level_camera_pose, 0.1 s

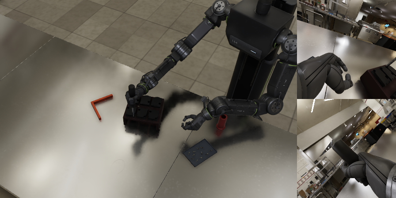R -77 1080 882, 8 -6 -99, -99 -14 -8, 0, tips 30 55 85, 17 30 60, 5 28 59, -7 25 56, -18 24 55. L 165 1219 876, -77 53 36, 33 -16 93, 3, tips 15 -28 90, 15 -50 92, 6 -37 62, -8 -34 55, -17 -33 50. Base. Camera 1326, 0 76 65, 100 0 0
R481770471508494401401486492000t500500500i500500500m500500500r500500500l500500500 L541805469423553536533484593003t500500500i500500500m500500500r500500500l500500500 B500500500

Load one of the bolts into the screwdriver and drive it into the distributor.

R481769471t499506496i501507486m500508487r499512486l498510483 L541805469423553537533484593002
